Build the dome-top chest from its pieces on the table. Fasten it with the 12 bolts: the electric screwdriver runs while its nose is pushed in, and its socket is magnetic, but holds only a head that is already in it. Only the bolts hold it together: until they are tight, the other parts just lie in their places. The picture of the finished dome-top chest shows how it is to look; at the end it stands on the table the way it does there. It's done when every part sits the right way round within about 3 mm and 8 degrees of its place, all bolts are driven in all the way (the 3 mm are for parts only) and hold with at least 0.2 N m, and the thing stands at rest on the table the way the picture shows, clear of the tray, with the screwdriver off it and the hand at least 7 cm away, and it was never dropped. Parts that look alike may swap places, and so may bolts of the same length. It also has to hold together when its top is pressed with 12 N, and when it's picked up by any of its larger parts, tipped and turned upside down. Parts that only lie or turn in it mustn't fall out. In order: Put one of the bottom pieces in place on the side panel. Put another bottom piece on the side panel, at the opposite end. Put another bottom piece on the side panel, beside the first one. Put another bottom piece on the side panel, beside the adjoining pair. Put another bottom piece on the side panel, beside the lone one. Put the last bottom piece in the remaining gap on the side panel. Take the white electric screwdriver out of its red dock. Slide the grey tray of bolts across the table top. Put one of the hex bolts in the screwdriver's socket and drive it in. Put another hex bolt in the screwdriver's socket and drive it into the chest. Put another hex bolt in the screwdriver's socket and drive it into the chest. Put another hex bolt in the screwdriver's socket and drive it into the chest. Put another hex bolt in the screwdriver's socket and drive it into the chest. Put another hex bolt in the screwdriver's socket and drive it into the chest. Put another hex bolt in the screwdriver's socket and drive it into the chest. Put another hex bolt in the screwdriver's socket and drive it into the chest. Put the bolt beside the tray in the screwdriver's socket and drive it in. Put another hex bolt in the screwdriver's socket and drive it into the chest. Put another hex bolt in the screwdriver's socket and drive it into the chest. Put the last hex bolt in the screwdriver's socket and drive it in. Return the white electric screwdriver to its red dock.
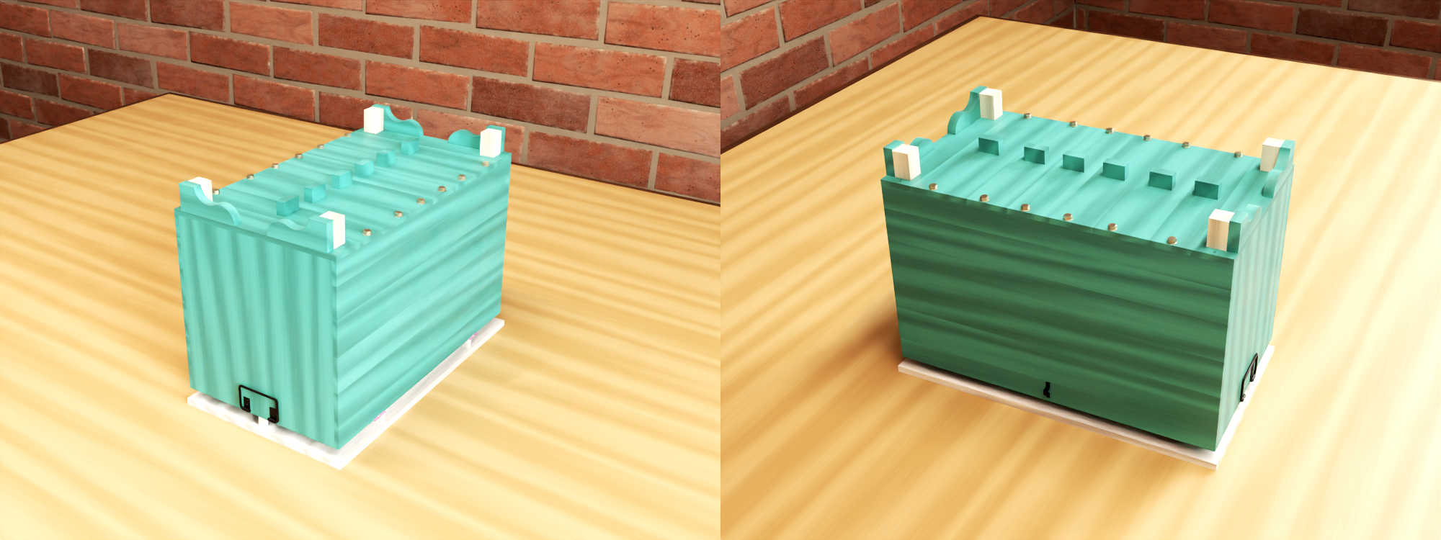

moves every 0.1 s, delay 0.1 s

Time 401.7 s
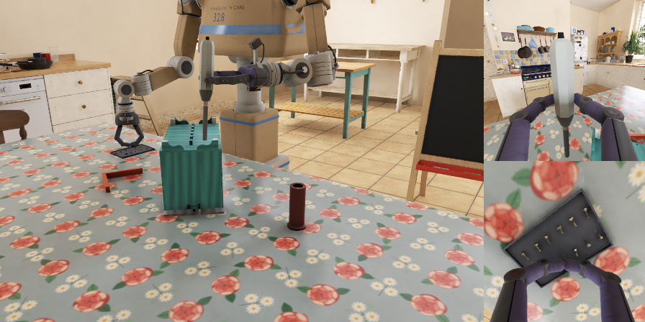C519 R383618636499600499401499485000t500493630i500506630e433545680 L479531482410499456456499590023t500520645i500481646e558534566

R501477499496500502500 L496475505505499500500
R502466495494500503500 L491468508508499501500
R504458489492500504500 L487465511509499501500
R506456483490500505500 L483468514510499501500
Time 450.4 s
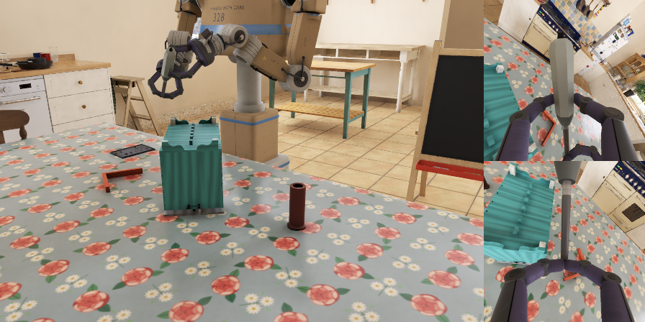C519 R434557568482570431405468492000t500493630i500506630e432541668 L446532542422535448442429540023t500520645i500481646e543546598

Rt500502499i500493495 L499500504
Rt500503499i500492494 L500500503
hold
hold
hold
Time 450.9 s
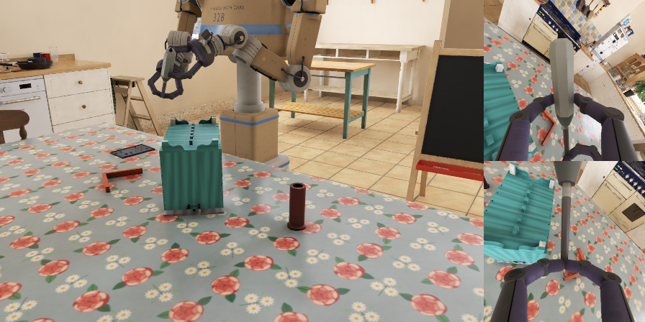C519 R434557568482570431405468492000t500493630i500506630e432541669 L446532543422535448442429540023t500520645i500481646e543547599

hold
Le480499532
hold
hold
hold
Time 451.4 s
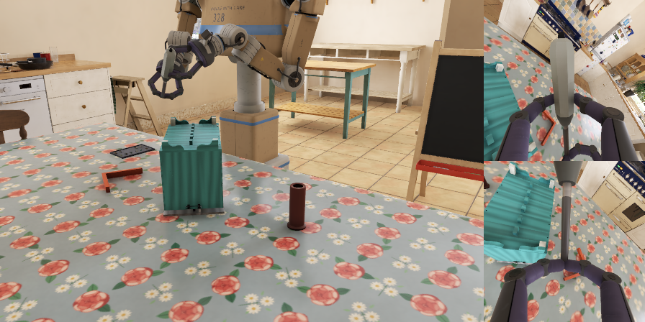C519 R434557569482570431405468492000t500493630i500506630e432541669 L446532543422535448442430540023t500520645i500481646e538546607

hold
hold
hold
hold
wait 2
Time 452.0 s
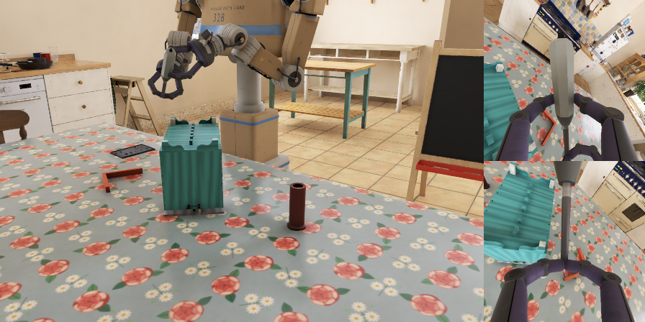C519 R434557568482570431405468492000t500493630i500506630e432541669 L446532543422535448442429540023t500520645i500481646e538546607

R501497500
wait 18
Li500540477
hold
hold
hold
hold
hold
hold
hold
hold
hold
hold
hold
R501498500t500502499i500494495
Rt500501500i500498499
Rt500499500i500501500
Rt500496500i500503500
Rt500495500i500505500
Ri500504500
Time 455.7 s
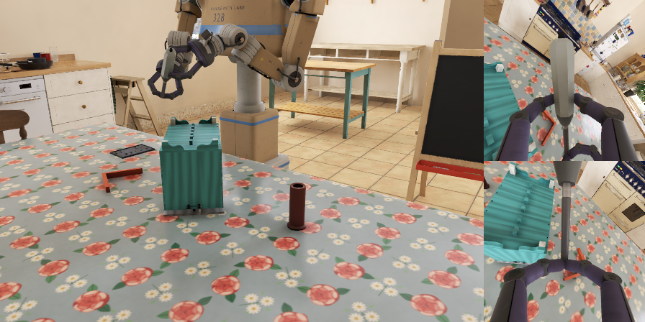C519 R434557568482570431405468492000t500492630i500507630e432541669 L446532543422535448442429540023t500520645i500481646e538546607

hold
hold
R500499502t500499500 L500498501
R497504508502500499500 L502495498
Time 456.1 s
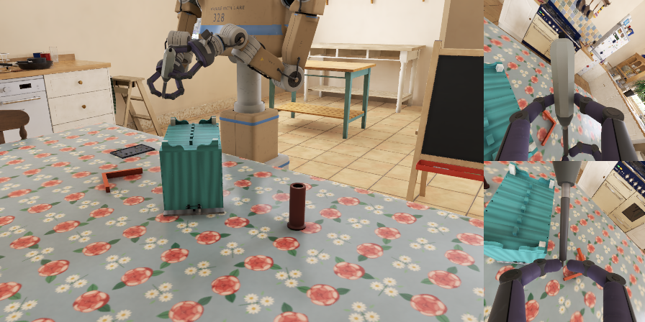C519 R434557568482570431405468492006t500488630i500511630e432541669 L446532543422535448442430540023t500520645i500481646e538546607

R493511516505500498500 L503492495499500500500
R488518525508500498500i500501500 L503492496495502499500
R483524533510501497500 L501494500491504498500
R480528538511501497500 L500496504488505497500
